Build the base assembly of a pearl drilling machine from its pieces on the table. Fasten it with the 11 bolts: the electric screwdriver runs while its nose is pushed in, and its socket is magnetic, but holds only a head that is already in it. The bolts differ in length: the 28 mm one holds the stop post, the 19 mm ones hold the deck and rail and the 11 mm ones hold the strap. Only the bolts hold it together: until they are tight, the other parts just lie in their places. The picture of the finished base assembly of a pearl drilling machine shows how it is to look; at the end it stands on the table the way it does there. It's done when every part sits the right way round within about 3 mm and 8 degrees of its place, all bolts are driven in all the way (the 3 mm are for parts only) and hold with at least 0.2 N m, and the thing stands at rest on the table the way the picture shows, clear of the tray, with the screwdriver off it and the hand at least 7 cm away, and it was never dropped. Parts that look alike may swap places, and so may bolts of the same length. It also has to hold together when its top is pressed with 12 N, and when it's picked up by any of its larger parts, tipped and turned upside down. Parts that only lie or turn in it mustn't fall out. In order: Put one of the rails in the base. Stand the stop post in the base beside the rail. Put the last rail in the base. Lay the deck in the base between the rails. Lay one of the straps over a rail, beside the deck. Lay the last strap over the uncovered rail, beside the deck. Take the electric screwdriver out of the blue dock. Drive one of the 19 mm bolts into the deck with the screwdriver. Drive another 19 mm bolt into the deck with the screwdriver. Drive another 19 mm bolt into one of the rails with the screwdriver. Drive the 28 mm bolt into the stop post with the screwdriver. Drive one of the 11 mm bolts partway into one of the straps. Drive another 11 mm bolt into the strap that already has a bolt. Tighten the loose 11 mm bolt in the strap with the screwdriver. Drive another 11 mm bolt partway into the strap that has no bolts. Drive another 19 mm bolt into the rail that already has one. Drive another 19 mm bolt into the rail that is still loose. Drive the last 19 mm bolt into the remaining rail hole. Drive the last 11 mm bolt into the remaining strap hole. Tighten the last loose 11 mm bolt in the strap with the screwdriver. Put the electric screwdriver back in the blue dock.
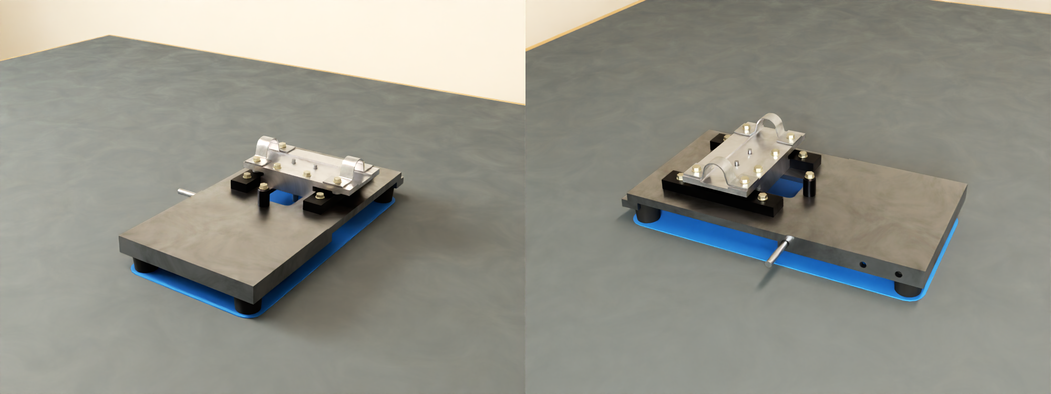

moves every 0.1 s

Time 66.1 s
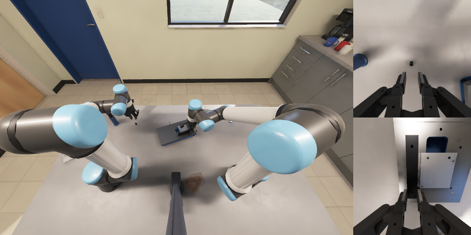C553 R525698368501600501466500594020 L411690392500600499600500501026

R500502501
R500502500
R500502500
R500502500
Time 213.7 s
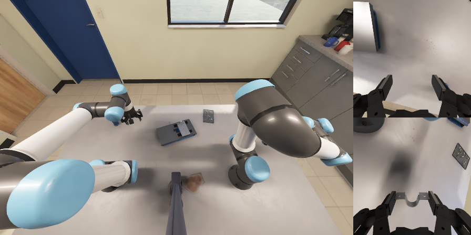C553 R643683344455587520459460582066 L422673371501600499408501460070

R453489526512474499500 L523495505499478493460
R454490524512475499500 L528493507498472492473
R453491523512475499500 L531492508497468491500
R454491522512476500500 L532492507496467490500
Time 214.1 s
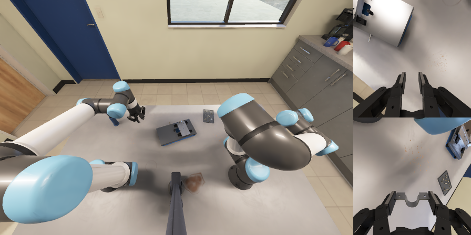C553 R623679355451586516431451553066 L435670374513599499435508425028

R454491522512476500500 L532492507495468490500
R453491522513476500500 L531491508494468490500
R452491522514476501500 L532492508493468490500
R453491521514476501500 L532492508492468490500
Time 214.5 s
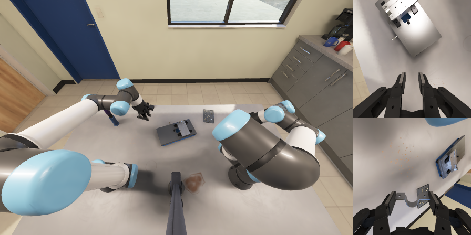C553 R602675364446583512418445515066 L449666377526596499479505402028

R453491522514476501500 L532492508491468490500
R452491523514476501500 L532491507489469489500
R451491522515477502500 L532492507488470489500
R451491521516477502500 L532492508488470490500
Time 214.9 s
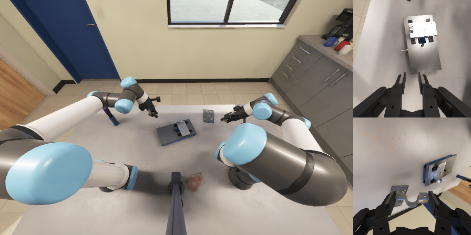C553 R581671373442581509421446473066 L463663380540592499526488404028

R451492520516477502500 L532491508486470490500
R451494518516478503500 L532491508485471489500
R451494517516478503500 L532491508485471490500
R450494516516477503500 L532491508484472490500
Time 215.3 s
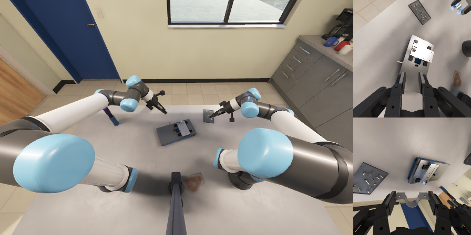C553 R559669381437578506438455435066 L477659384552585500561463430028

R449495515517477503500 L532492507482472489500
R449496514517478504500 L531493508481473489500
R448497511517479504500 L531492508481474490500
R448497509517479504500 L531491507481475490500
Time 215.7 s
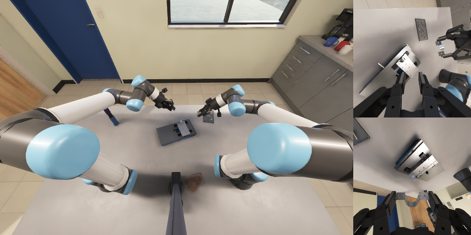C553 R537667386433574502467473410066 L491656387563578500575439473028

R447498508517478504500 L529492506482478490500
R450499507517479504500 L522494506485484492500
R456499506515483504500 L513496504490490495500
R466499504512487503500 L505499501496495497500
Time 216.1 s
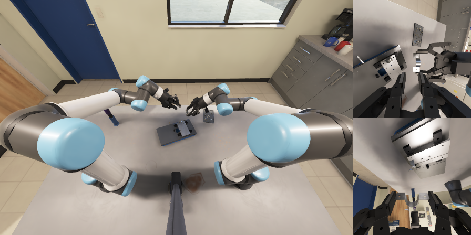C553 R516666389430572499496494400066 L499653389570572500572430501028

R478500502508491502500 L501500500
R490500501
hold
hold
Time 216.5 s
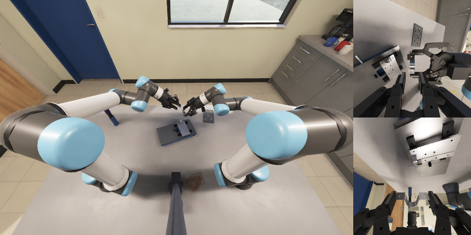C553 R512666389429571498501499400066 L499653389570571501571430502028

hold
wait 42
L504504500
L511510501499501500500
L516516501
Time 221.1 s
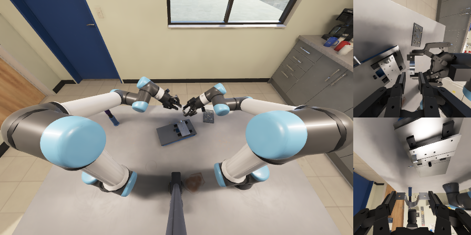C553 R512666389429571498501499400066 L502655389570571500571430501028

L517518500499500500500
L516516499499500500500
L512511500
L507507500
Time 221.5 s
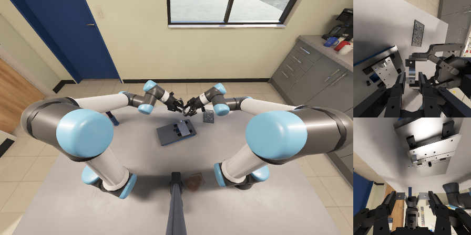C553 R512666389429571498501499400066 L508662389570572498572430502028

hold
hold
hold
L500500500500500500472
